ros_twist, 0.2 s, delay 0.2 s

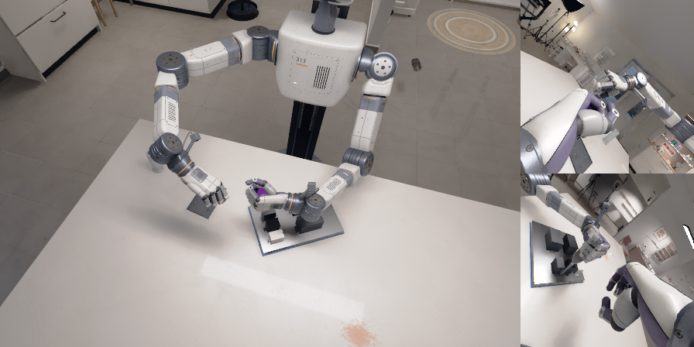R 662 -170 977, 17 22 -96, 15 96 25, 4, tips 17 33 107, 18 61 108, 6 43 74, -10 40 66, -21 39 60. L 571 -96 998, -49 -87 5, -87 47 -14, 0, tips 39 -66 101, 20 -36 73, 5 -36 73, -9 -32 71, -24 -35 71. Base. Camera 1045 81 1784, -54 -16 -83, -30 95 2

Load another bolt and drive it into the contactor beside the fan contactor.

right_twist: {linear: {x: 0.000, y: 0.000, z: 0.000}, angular: {x: 0.00, y: 0.00, z: 0.00}}
right_gripper: {position: 0.004}
right_thumb: {thumb_x: 0.000, thumb_y: 0.000, thumb_z: 0.000}
right_index: {index_x: 0.000, index_y: 0.000, index_z: 0.000}
right_middle: {middle_x: 0.000, middle_y: 0.000, middle_z: 0.000}
right_ring: {ring_x: 0.000, ring_y: 0.000, ring_z: 0.000}
right_little: {little_x: 0.000, little_y: 0.000, little_z: 0.000}
left_twist: {linear: {x: -0.012, y: 0.017, z: -0.006}, angular: {x: 0.00, y: 0.00, z: 0.00}}
left_gripper: {position: 0.000}
left_thumb: {thumb_x: 0.000, thumb_y: 0.000, thumb_z: 0.000}
left_index: {index_x: 0.000, index_y: 0.000, index_z: 0.000}
left_middle: {middle_x: 0.000, middle_y: 0.000, middle_z: 0.000}
left_ring: {ring_x: 0.000, ring_y: 0.000, ring_z: 0.000}
left_little: {little_x: 0.000, little_y: 0.000, little_z: 0.000}
cmd_vel: {linear: {x: 0.000, y: 0.000}, angular: {z: 0.00}}
